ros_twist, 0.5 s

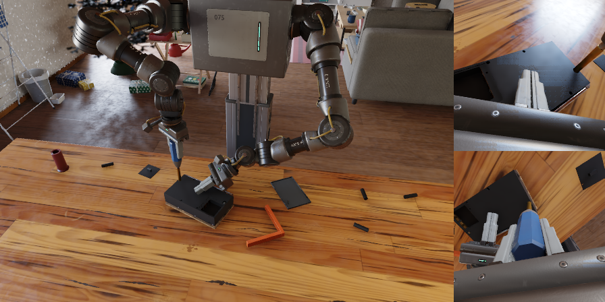R 424 -146 192, 0 0 -100, -53 -85 0, 34. L 471 -55 73, 50 -72 -49, -82 -57 0, 1. Base. Camera 1225 274 892, -75 -22 -62, -27 96 -2

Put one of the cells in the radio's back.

right_twist: {linear: {x: 0.001, y: -0.001, z: 0.060}, angular: {x: 0.00, y: 0.00, z: 0.00}}
right_gripper: {position: 0.000}
left_twist: {linear: {x: 0.000, y: 0.000, z: 0.000}, angular: {x: 0.00, y: 0.00, z: 0.00}}
left_gripper: {position: 0.005}
cmd_vel: {linear: {x: 0.000, y: 0.000}, angular: {z: 0.000}}
